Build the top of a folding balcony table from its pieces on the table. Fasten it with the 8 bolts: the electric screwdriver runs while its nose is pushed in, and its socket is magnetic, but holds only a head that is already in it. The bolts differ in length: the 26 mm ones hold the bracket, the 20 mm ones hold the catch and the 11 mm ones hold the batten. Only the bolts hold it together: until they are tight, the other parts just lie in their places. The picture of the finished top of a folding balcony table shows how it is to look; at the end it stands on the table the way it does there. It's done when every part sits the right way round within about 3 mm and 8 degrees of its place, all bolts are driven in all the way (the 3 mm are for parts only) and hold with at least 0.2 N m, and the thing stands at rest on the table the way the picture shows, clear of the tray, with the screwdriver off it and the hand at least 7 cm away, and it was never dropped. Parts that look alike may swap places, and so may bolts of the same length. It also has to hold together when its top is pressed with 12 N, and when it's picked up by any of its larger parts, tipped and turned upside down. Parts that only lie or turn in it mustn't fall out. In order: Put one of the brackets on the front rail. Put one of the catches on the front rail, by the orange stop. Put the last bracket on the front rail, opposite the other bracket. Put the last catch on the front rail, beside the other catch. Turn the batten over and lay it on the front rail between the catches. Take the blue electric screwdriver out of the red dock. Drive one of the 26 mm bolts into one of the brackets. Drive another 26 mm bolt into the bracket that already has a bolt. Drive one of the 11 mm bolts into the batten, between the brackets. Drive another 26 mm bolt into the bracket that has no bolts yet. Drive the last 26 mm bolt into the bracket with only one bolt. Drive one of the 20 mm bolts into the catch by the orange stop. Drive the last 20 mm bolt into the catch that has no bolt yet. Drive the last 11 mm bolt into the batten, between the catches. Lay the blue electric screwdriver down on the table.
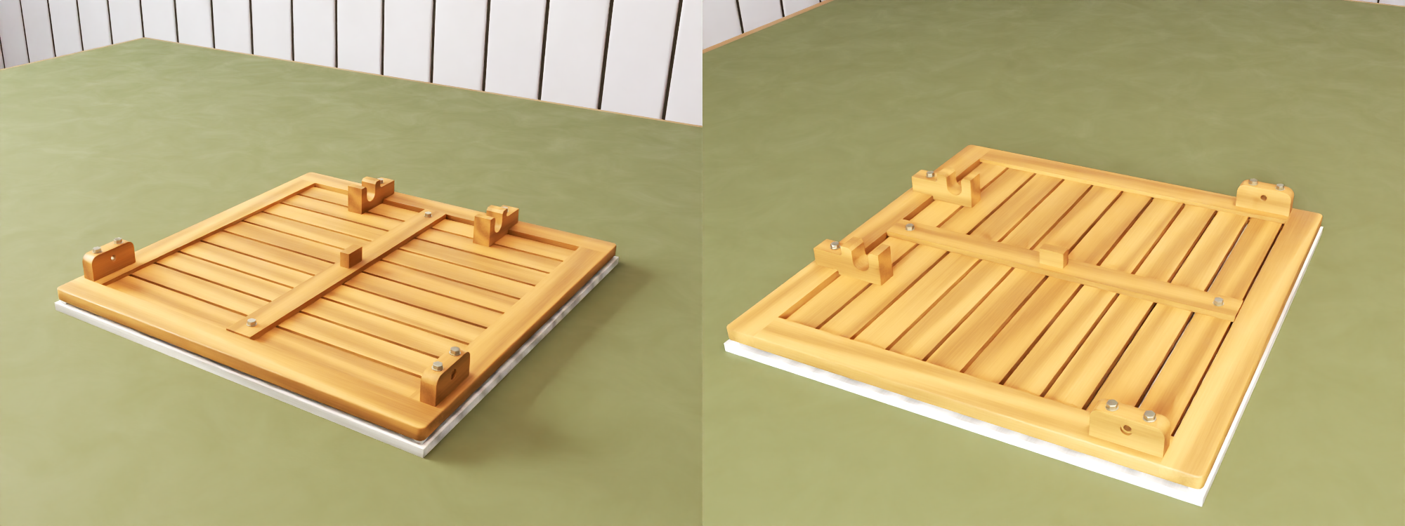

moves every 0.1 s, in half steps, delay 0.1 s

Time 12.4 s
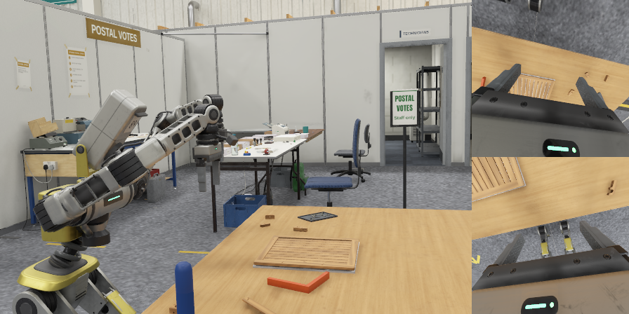C507 R478566614500600500471500404110e426543575 L479558698501600500529500596110e429522746

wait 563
R500494500 L500494500
R500480500e500480500 L500480500e500480500
R500464500e500462498 L500464500e500462502
R500452500e500448498 L500450500e500448502
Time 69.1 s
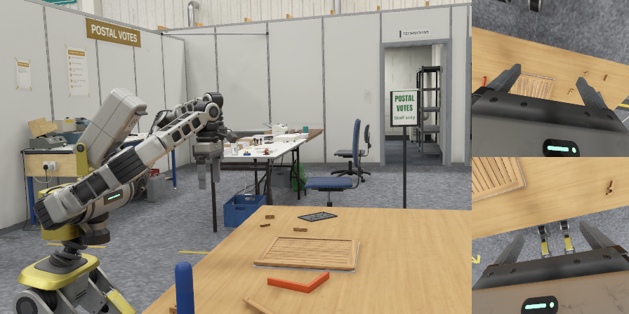C507 R478561615500600500471500404110e426539576 L479554698501600500529500596110e429518746

R500446500e500444498 L500446500e500442502
R500440500e500440498 L500442500e500438502
R500444500e503444496 L500444500e503440505
R500454500e505452495 L500454500e505446507
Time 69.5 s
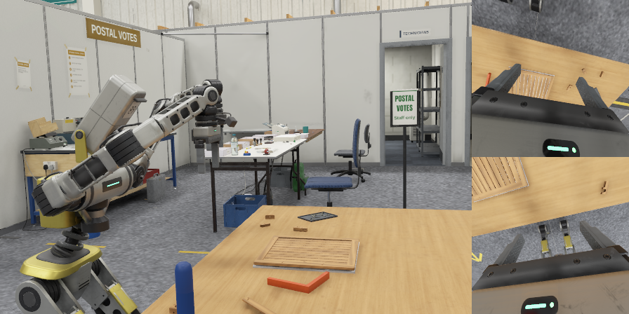C507 R478549614500600500471500404110e426527576 L479541698501600500529500596110e428507745

R500468500e505464493 L500470500e505458507
R500486500 L500486500
hold
hold
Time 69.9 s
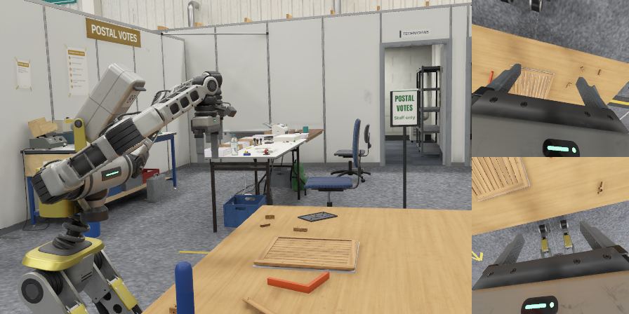C507 R478545615500600500471500404110e426522575 L479538698501600500529500596110e429502746

hold
hold
hold
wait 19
L505500505498498498500
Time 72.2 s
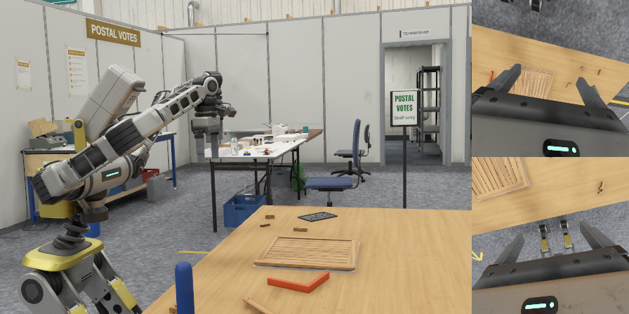C507 R478545615500600500471500404110e426522576 L479537698501600500529500596110e429502746

L515500515497492493500
L525500527496486487500
L535498539495482483500
L545498552494478478500
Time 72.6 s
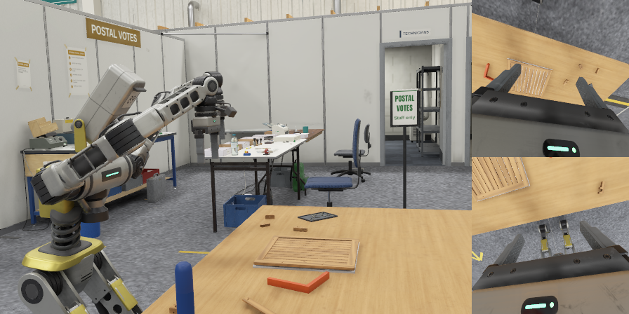C507 R478545614500600500471500404110e426522576 L484537703509600498520500598110e427504750

L555500564490474476500e481516537
L562502577489470471500
L568502593490466467500
L571506606488462465500e474542548
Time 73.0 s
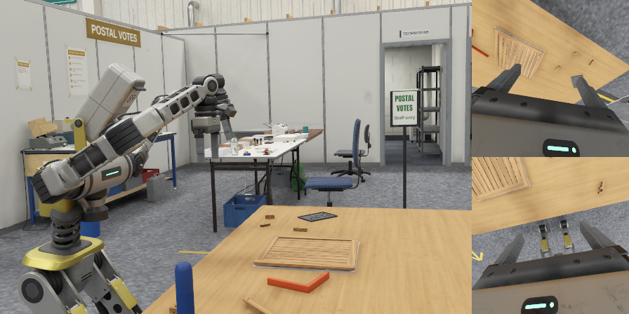C507 R478545614500600500471500404110e426522575 L495537716527596495502505600110e424507756

L572512614487462463500
L572518620487462461500e476558552
L574526624490462459500
L572534622490464459500e485574546
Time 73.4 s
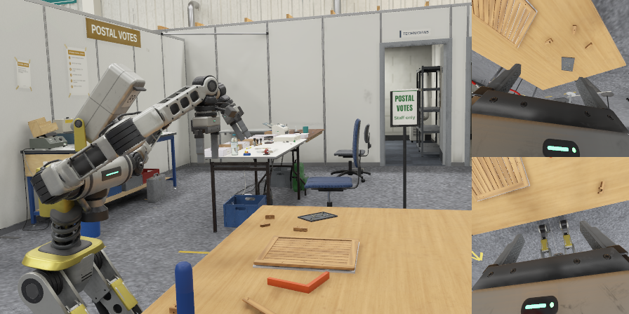C507 R478545615500600500471500404110e426522575 L512541744556583498475519595110e418521769

L572546612490468459500
L575554596492474460500e499590535
L578562572494480458500
L582564540494488458500
